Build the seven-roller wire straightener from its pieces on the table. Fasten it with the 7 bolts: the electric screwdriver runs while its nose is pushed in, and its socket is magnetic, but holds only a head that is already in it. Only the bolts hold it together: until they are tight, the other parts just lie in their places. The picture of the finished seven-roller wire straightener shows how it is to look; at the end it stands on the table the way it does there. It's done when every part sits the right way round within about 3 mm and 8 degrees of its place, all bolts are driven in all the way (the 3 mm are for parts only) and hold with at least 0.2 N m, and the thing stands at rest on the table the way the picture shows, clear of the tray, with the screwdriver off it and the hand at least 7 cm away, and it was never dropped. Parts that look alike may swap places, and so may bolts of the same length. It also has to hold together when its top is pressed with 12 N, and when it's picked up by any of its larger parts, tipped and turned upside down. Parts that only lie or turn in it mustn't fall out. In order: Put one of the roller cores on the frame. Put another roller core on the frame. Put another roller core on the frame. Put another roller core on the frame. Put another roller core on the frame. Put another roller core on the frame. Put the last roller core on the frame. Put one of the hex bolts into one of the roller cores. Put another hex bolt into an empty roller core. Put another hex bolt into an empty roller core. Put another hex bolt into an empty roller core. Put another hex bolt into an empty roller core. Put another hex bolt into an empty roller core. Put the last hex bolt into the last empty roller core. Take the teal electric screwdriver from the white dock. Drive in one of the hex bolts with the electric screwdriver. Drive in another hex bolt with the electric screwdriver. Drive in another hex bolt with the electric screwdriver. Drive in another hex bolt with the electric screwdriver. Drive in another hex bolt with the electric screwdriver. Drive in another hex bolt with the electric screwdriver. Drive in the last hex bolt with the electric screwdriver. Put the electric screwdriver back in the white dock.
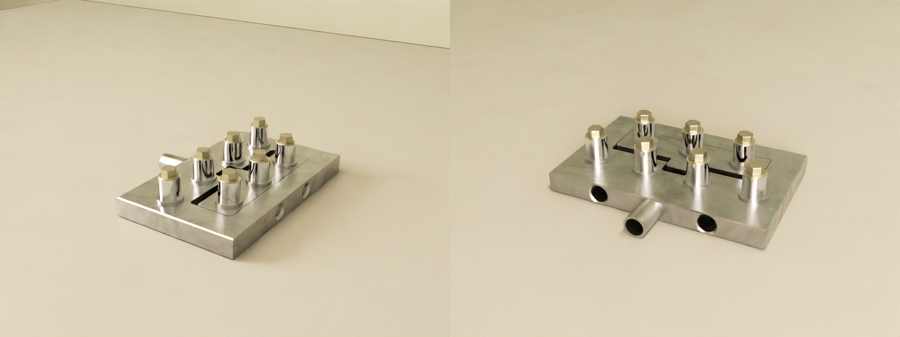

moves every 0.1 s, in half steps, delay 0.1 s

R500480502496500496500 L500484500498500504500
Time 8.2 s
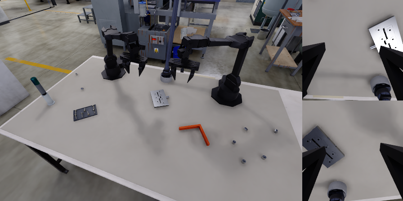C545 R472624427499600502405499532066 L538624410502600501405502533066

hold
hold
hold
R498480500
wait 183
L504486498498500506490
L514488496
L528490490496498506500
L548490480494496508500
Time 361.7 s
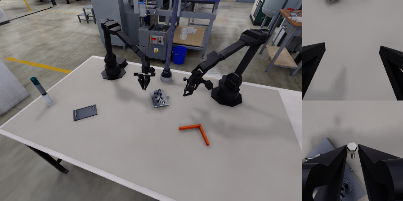C545 R484662436500584446410523536013 L551660425471595511531499595066

R578486518476462522500
R580486518476464522500
R580488518474464522500
R580488518474464522500
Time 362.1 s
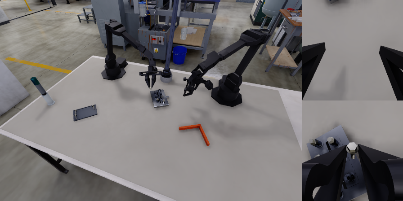C545 R494662440500578437402513516013 L551660425471595511531499595066

R578488518474466518500
R576490516474470516500
R568494512476476512500
R558500510480480510500
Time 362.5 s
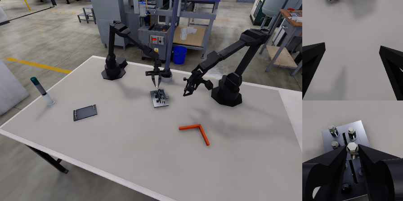C545 R505664443503570429400502498013 L551660425471595511531499595066

R542508506484484506500
R526516506490490504500
R516514502494494502500
R510510502
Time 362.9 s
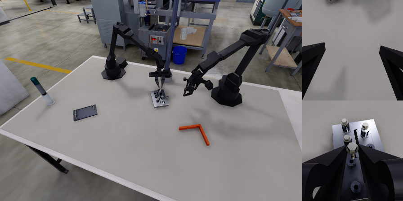C545 R510668444504566425401496491013 L551660425471595511531499595066

R508502502
hold
hold
hold
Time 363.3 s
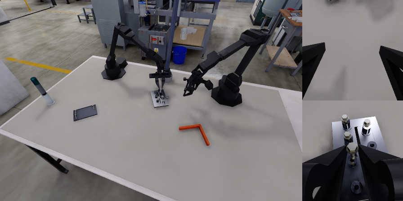C545 R510670444504565424401495490013 L551660425471595511531499595066

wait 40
R508488500498500496500
R508488496498500494500
hold
R510490496498500494500
R508492496
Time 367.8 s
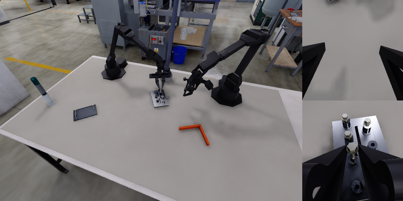C545 R510670444505566425401496490013 L551660425471595511531499595066

R508494496
R506494496
R506494496498500498500
R506494496
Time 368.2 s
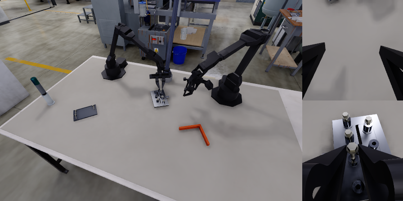C545 R510671444505566425401496490013 L551660425471595511531499595066

R504494496
R506492496498500498500
R506490496498500498500
R506490496
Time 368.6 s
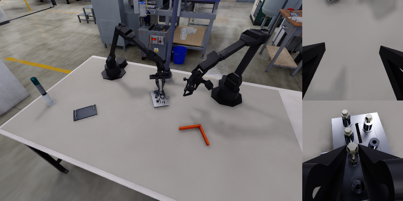C545 R510672444504566425401495490013 L551660425471595511531499595066

R506490496498500498500
hold
hold
hold
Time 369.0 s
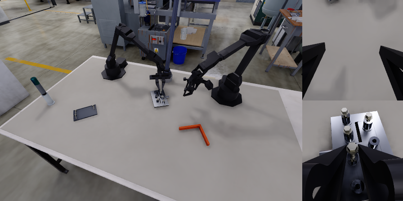C545 R510673444504566425401495490013 L551660425471595511531499595066

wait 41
R508488494498500496500
R510492494496502494500
R510494494496502492500
R510492492496502492500
R510492494
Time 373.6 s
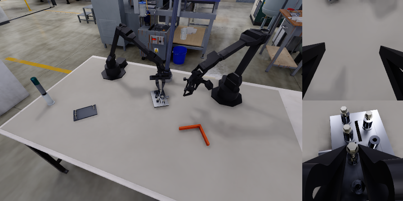C545 R510674444503566425400496492013 L551660425471595511531499595066

R508494494
R506496494
R504496496498500498500
R502498496
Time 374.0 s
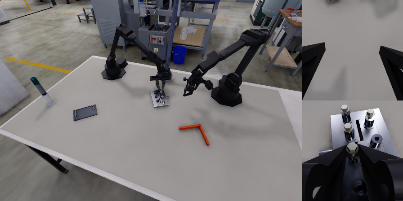C545 R511675444504565424400497492013 L551660425471595511531499595066

R500498496498502500500
R502496496
R502494496498500500515
R504490496498500498509
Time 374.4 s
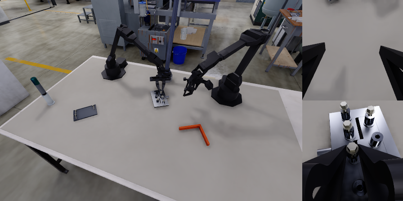C545 R510677444503566425400496492013 L551660425471595511531499595066

hold
hold
hold
hold
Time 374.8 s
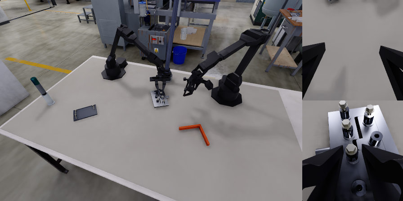C545 R510677444503566425400495492022 L551660425471595511531499595066

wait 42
R508478496498500496500
R514462494496500492500
R516450492
R516440492496500490500
R508436492496502490500
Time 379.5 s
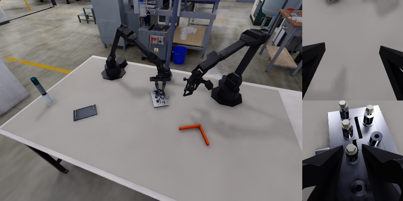C545 R510677444502566425400495492022 L551660425471595511531499595066

R494436492500504490500
R480440490502508488500
R466444486508514484500
R452452482512520480500
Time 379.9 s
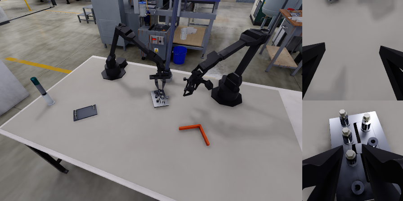C545 R509672444503567426400497494022 L551660425471595511531499595066

R440456480514526476500
R432460480516532474500
R428460480518534472500
R426462480518536470500
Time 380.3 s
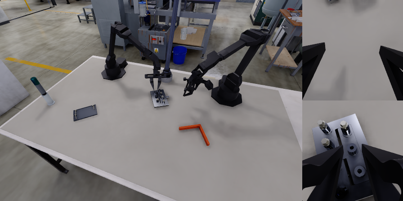C545 R500669442499573432400506508022 L551660425471595511531499595066

R426462482518538468500
R426464482516538468500
R428464482516538468500
R428468482514538470500
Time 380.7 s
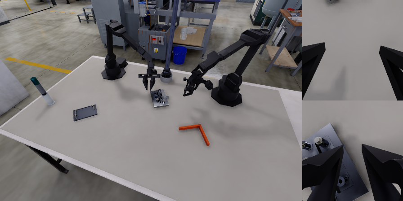C545 R488667439497581441406517528022 L551660425471595511531499595066

R428472480514538470500
R430474480514538472500
R432476480512538472500
R434476480512536472500
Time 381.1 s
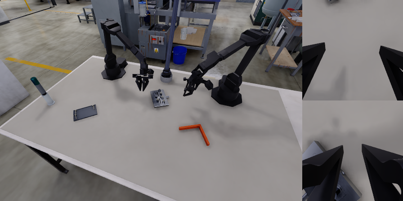C545 R477666437497586449416525549022 L551660425471595511531499595066

R434478482512536472500
R434480482512538472500
R434480482510540472500
R434480482508540472500
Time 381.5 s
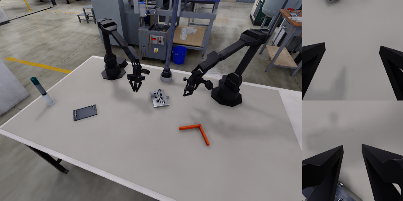C545 R467666435499590457432530566022 L551660425471595511531499595066

R434480480508540472500
R432480480508542472500
R432482480506542472500
R434482482506542472500
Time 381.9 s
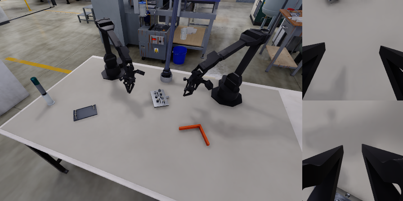C545 R456666432502593464452533581022 L551660425471595511531499595066

R436482482504542472500
R438484480504542472500
R436484478502542472500
R436486478502542472500
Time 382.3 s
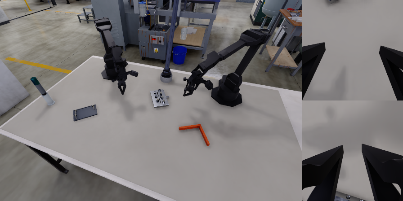C545 R446666430507594468476533591022 L551660425471595511531499595066

R434486478500544474500
R434486478500544474500
R434486476500544474500
R434488478500544474500
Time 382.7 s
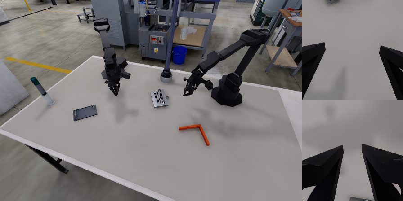C545 R436667428511594469502531595022 L551660425471595511531499595066

R432496478502544474500
R432502480502544474500
R434506480502546474500
R432508480502546476500
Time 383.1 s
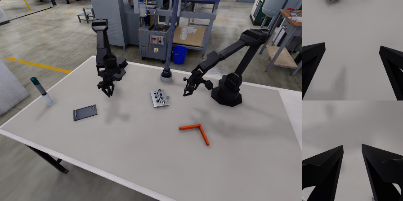C545 R425668424517593468532526591022 L551660425471595511531499595066

R432510478502546476500
R430510476500546476500
R428508474498546476500
R428504472496544476500
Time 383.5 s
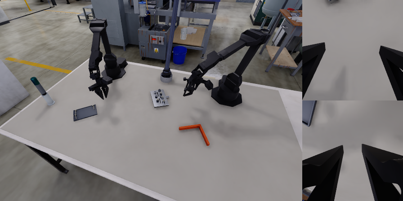C545 R416670422520591465553520583022 L551660425471595511531499595066

R428502472496544476500
R428502472496544476500
R428502474496544478500
R430502474494540480500
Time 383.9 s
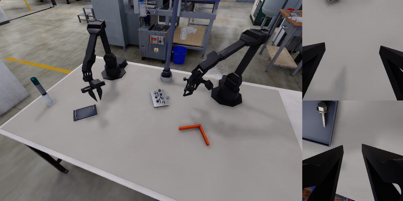C545 R405672419523589460572511568022 L551660425471595511531499595066

R434504474494536482500
R444508478494532486500
R458516486496526488500
R472516492496518492500
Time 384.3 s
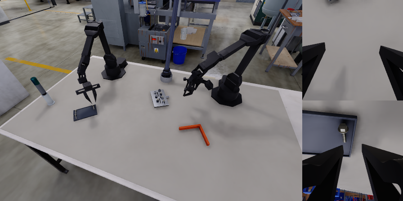C545 R396675417524586456585504553022 L551660425471595511531499595066

R482514496
R488510500
hold
hold
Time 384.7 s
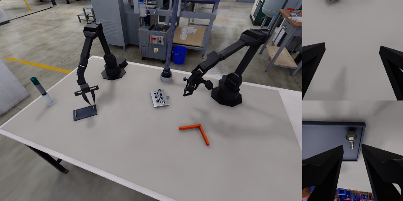C545 R394678417524585454587502549022 L551660425471595511531499595066

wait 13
R494494496
R496496490
R498496486
R498498484
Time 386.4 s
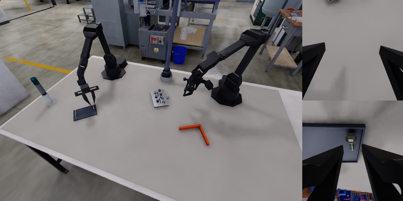C545 R394679417524586454588501548022 L551660425471595511531499595066

R496500484
R496504492
R496506496
R496508498
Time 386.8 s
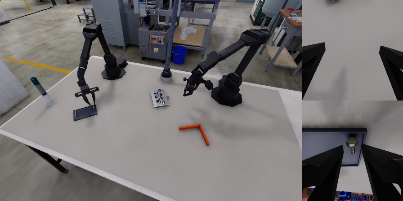C545 R394680417524586455588501548022 L551660425471595511531499595066

R496508500
R496504500
hold
R496498498
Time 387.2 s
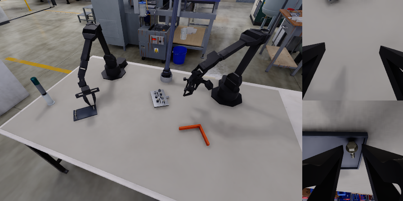C545 R394682417524585454587502548022 L551660425471595511531499595066

hold
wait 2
R496498498500502500478
hold
hold
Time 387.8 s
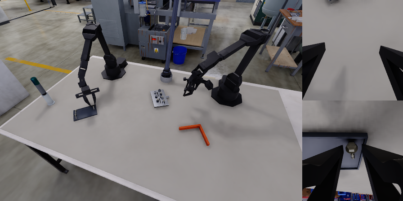C545 R394682417524585454588501548018 L551660425471595511531499595066

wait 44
R492488494496500502500
R490472488494502502500
R490460484492502502500
R490450484
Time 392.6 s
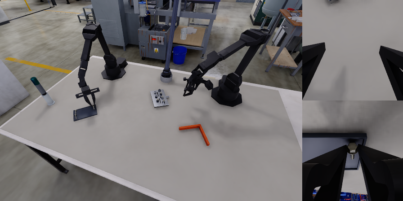C545 R394683417524586454588501548013 L551660425471595511531499595066

R494442482490498504500
R502438484488492504500
R512444488488486506500
R522450496488478508500
